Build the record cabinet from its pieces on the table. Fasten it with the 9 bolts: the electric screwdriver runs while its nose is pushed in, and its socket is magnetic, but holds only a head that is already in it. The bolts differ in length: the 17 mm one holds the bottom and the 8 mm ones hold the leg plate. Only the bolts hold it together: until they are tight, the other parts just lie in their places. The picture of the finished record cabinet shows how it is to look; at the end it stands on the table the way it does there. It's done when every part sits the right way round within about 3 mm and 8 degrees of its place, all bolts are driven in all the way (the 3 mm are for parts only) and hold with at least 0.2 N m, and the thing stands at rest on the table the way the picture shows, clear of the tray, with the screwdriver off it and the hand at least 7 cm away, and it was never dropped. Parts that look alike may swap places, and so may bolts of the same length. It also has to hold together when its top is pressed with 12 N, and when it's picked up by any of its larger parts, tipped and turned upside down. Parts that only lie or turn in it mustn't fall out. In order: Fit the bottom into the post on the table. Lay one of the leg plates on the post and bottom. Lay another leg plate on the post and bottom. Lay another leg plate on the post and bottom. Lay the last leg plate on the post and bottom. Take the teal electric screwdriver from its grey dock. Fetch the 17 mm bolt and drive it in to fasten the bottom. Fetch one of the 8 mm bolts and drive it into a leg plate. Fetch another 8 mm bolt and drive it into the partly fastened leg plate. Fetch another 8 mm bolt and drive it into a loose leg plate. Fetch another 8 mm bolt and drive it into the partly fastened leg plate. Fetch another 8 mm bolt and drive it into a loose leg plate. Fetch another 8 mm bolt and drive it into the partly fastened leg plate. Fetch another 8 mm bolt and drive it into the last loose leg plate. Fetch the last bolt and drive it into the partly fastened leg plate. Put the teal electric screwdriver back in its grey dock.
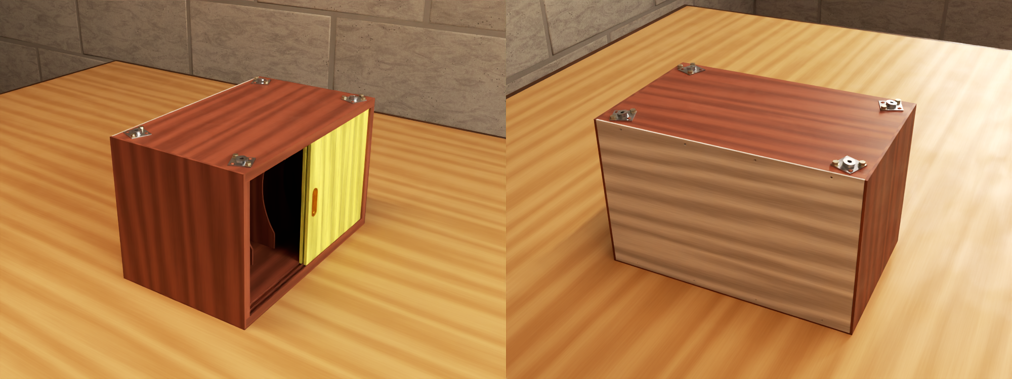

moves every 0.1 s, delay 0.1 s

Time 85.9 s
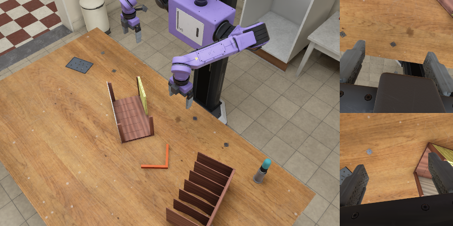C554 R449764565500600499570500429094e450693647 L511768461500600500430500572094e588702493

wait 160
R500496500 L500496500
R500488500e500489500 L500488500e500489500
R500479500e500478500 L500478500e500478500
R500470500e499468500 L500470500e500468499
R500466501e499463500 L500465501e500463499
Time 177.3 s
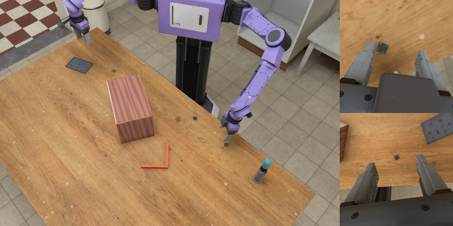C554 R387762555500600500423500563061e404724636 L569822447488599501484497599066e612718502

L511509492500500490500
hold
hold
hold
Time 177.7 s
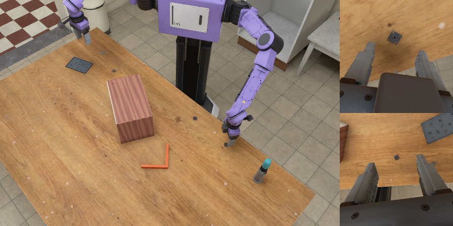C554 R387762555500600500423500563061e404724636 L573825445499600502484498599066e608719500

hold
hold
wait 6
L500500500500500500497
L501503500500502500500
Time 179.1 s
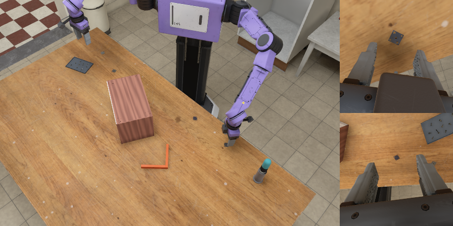C554 R387762555500600500423500564061e404724636 L574828444500600501492499600057e607722500

L508529498499521501497e503525499
L506525499499515500500
L504520499499508500497
L502514499
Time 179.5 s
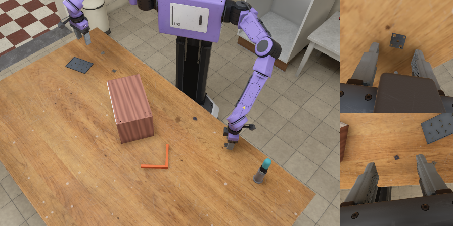C554 R387762555500600500423500564061e404725636 L576836444500600501513499599054e608728499

L500509500500501500497
L500506501
L500502500500500500497
hold
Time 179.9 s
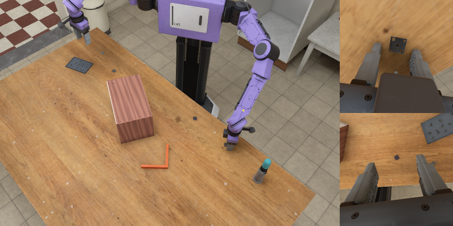C554 R387762555500600500423500564061e404725636 L576840444500600500516500599045e607731499

L500500500500500500497
hold
L500500500500500500497
hold
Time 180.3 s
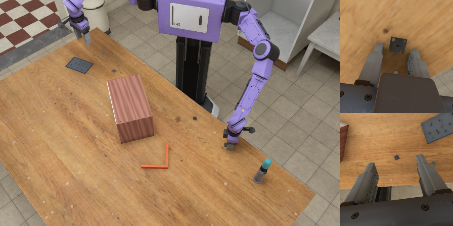C554 R387762555500600500423500564061e404725636 L576840444500600500516500599042e607731499

L500500500500500500497
hold
L500500500500500500497
hold
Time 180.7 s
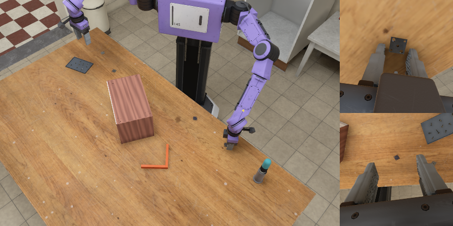C554 R387762555500600500423500564061e404725636 L576841444500600500516500599036e607731499

L500500500500500500497
hold
L500500500500500500497
hold
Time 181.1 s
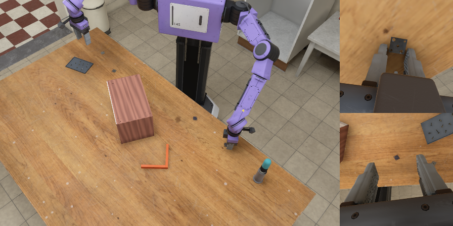C554 R387762555500600500423500564061e404725636 L576841444500600500516500599030e607731499

L500500500500500500497
hold
L500500500500500500497
hold
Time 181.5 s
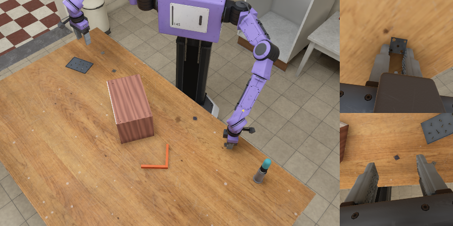C554 R387762555500600500423500564061e404725636 L576841443500600500516500599024e607731499

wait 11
R501499500499500498500 L500499500
R504497498498500495500 L500497500
R510495495497500488500 L499494501500499502500
R518493491494500479500 L498489503501497504500
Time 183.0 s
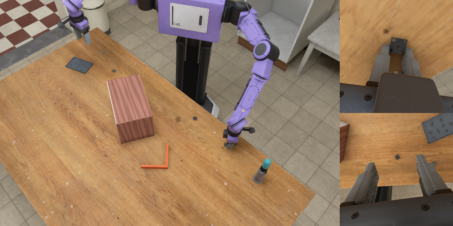C554 R388761555503600499423504564061e404725636 L576840443500600500516500599023e607730499

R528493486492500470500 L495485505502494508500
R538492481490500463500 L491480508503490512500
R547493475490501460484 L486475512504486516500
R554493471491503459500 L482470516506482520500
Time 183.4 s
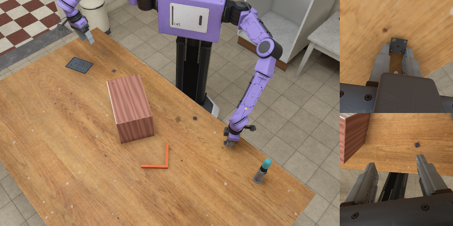C554 R395759551530595492427529562061e403725634 L575836445493600502511499599023e611728500

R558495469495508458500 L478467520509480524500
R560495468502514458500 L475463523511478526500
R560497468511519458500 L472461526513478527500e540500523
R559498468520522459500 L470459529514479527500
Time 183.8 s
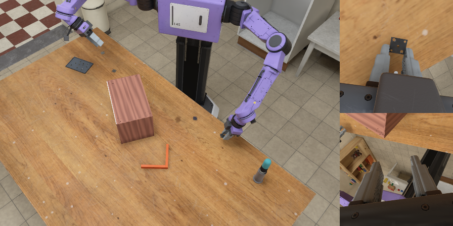C554 R413757542569571482453561564045e402727631 L568826451469595505490491599023e622725505

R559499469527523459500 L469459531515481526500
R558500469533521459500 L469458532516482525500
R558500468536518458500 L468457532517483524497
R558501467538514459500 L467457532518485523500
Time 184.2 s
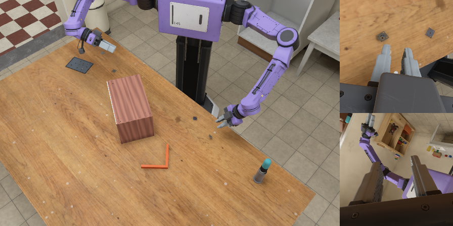C554 R432757531589539477499552585045e399727626 L558813460441581508474471592021e633725513

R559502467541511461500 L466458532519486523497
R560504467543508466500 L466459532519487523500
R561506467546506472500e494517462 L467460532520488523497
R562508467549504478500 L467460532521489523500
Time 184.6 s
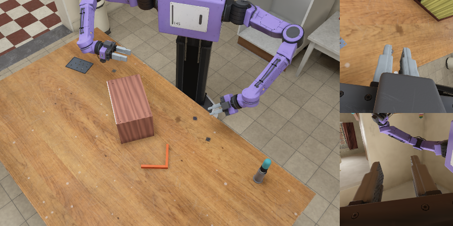C554 R451757520596508475525505597045e397730616 L547799470422561511469447579016e640726520

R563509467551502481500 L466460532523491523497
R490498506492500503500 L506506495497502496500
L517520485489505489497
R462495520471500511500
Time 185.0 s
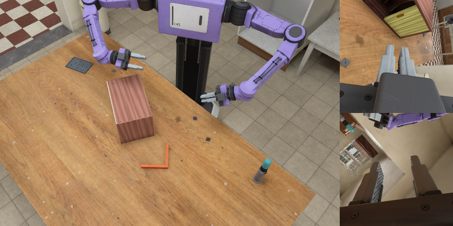C554 R468759511597500474523457587045e395735604 L538788479410541513475427564010e643729523

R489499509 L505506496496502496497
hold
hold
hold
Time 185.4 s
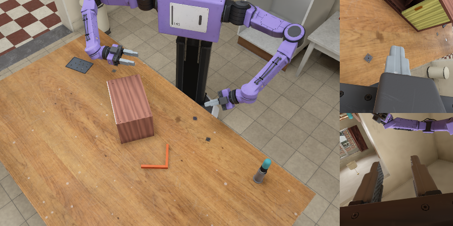C554 R458758516596502474526483595045e396733611 L543794475416552511471438573000e642728522

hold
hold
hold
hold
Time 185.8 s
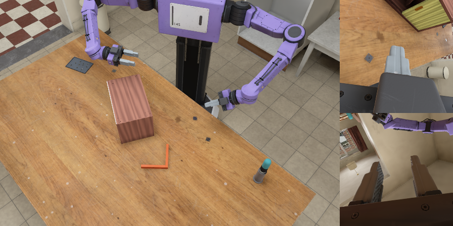C554 R458758516597502474526483595045e396733611 L543794474416552511471438573000e642728522

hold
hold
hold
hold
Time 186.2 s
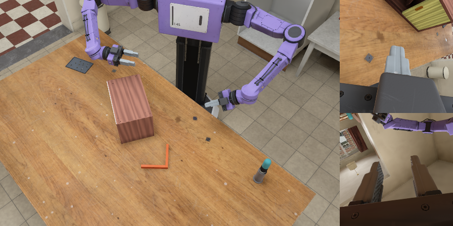C554 R458758516597502474526483595045e396733611 L543794474416552512471438573000e642728522

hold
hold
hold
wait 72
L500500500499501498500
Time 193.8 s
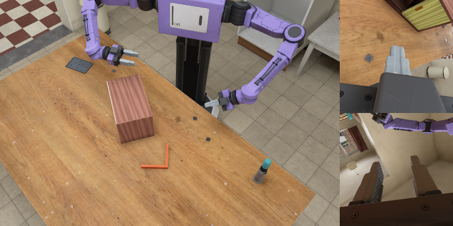C554 R458758516597502474526483595045e396733611 L543794474416552511471438573000e642728522

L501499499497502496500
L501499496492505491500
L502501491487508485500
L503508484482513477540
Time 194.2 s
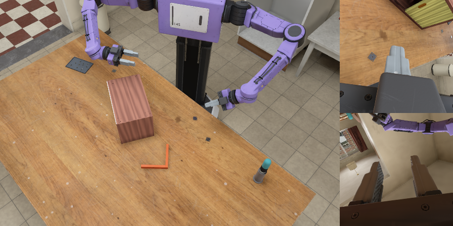C554 R458758516597502474526483595045e396733611 L544794474419558511470443576000e642726521

L505518477479517471540
L506530471478521467540
L507540466478523465526
L507546465480525464500
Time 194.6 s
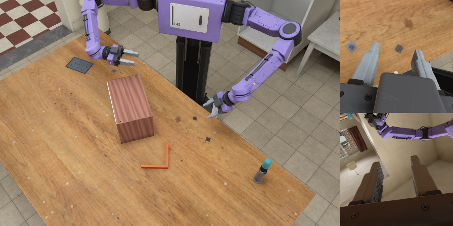C554 R458758516597502474526483595045e396733611 L545800466443582509473471592066e633718514

L508550465482527464500
L508550469486526466500e429502469
L508548475489524469500
L506540482492518476500
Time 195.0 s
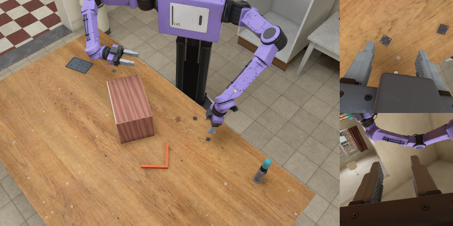C554 R458758516597502474526483595045e396732611 L548818454485599503499497600066e606715500

L504530490495512484500
L502518495497507491500
L502510498
hold
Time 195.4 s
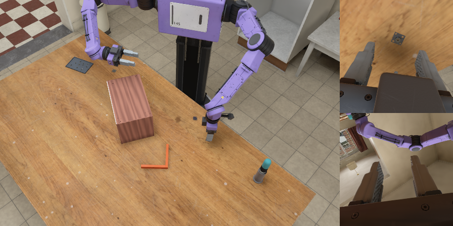C554 R458758516597502474526483595045e396732610 L549826452500600499510501599066e596719498

hold
L500500500
hold
hold
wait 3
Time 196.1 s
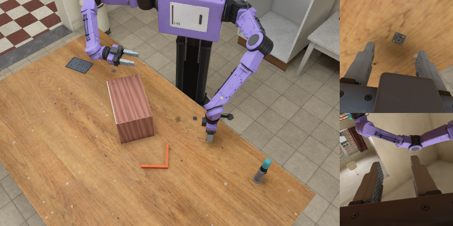C554 R458758516597502474526483595045e396732610 L549826452500600499510501599066e596719498

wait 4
L500502501500501500500
L499505501500503500497
L498510502500506500500
L497514503500509500497
L496517504501510500500
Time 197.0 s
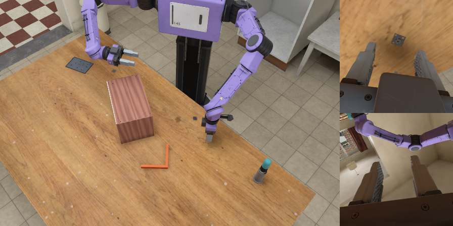C554 R458758516597502474526483595045e396732610 L549829452500600499516501599060e595721497

L496517504501511500497
L496518503500510500500
L497518502500508500497
L498517502500506500500e498515499
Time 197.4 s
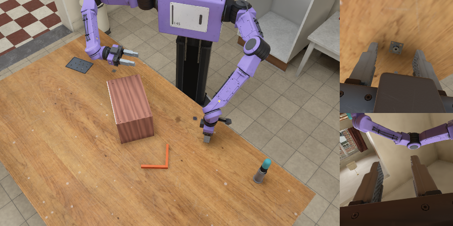C554 R458758516597502474526483595045e396732610 L548835453500600500527500596054e594725497

L499515501500503500497
L500511501
L500508500500501500497
L500503500
